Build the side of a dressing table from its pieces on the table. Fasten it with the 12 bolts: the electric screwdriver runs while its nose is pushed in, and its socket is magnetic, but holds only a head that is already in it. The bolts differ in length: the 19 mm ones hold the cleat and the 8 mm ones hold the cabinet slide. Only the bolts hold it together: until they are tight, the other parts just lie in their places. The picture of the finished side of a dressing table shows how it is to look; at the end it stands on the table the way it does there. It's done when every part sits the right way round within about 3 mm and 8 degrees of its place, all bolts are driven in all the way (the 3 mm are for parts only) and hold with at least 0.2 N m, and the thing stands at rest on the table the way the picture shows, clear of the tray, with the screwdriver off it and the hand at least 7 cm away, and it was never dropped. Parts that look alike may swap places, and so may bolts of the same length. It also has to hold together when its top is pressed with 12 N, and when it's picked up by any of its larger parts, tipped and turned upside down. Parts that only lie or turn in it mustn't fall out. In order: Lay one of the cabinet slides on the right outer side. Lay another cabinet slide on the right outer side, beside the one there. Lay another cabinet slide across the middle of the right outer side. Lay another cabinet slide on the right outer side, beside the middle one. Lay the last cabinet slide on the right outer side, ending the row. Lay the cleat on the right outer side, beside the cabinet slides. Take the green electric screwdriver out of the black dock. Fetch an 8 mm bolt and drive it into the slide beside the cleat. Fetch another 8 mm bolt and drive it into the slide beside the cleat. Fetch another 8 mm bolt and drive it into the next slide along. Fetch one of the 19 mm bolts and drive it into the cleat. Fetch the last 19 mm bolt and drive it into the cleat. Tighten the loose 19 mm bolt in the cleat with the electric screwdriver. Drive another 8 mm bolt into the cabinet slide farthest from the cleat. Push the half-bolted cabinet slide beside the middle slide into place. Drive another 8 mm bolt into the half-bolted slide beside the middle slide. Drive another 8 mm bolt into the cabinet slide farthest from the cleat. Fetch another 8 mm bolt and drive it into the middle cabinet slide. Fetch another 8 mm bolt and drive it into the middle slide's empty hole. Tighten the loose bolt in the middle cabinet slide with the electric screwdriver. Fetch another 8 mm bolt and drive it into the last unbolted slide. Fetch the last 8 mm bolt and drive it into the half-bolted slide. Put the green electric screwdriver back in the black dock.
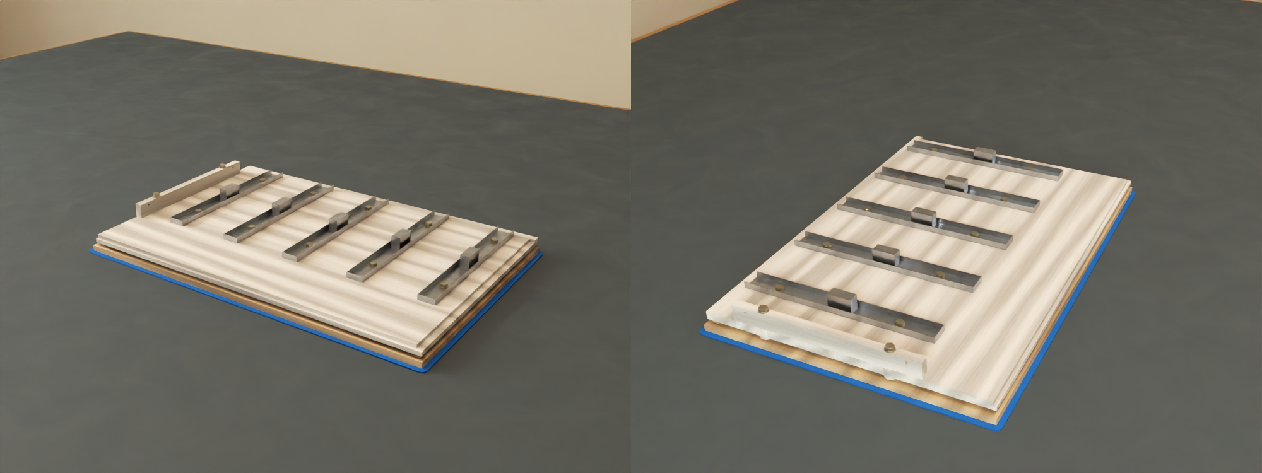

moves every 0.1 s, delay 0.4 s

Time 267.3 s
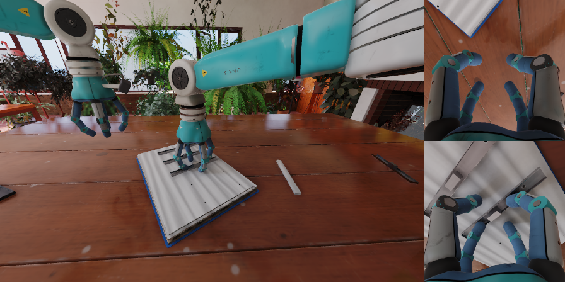C525 R489555331500600500557500418045t500470623i530500623m500528623r471500623e547488290 L432532336500600500555500417048t500530623i531500623m500469623r469500623e381470285 E503525

R500489500
R500485499r500500499
R500485499r502500499
R500489499
hold
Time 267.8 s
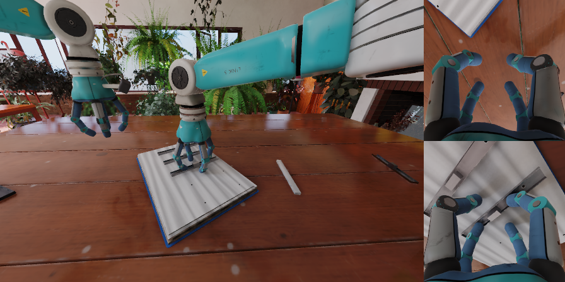C525 R489554331500600500557500418049t500469623i530500623m500531623r468500624e547487290 L432532336500600500555500417048t500530623i531500623m500469623r469500623e381470285 E503525

hold
hold
hold
hold
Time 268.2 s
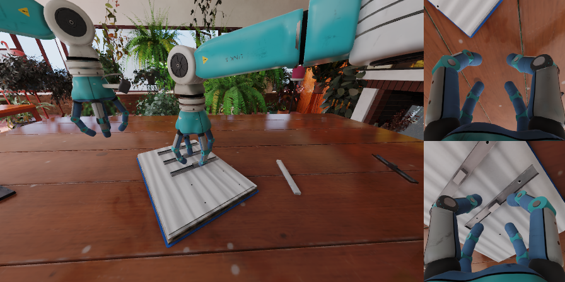C525 R489549331500600500557500418049t500469623i531500624m500531623r468500623e548484291 L432532336500600500555500417048t500530623i531500623m500469623r469500623e381470285 E503525

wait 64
E497500
E479500
E449500
E418500
E399500
E400500
E422500
